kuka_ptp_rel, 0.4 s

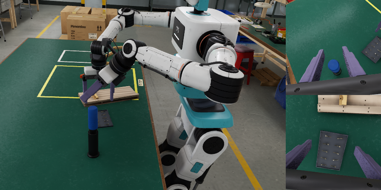R joints 89 14 -106 82 -88 73 144, 482 -40 86, 0 0 -100, -97 -24 0, 114. L joints 98 76 -94 126 -105 56 29, 503 254 263, 58 -27 -76, -43 -90 0, 48. Torso joints 374. Base. Camera 421 1133 724, -11 -88 -46, -99 9 7

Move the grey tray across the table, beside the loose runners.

R: PTP_REL {A1 -2.77, A2 -7.52, A3 -0.35, A4 -5.59, A5 -1.05, A6 -0.72, A7 3.74}
L: PTP_REL {A1 0.00, A2 -0.02, A3 0.01, A4 0.03, A5 -0.03, A6 0.03, A7 0.05}
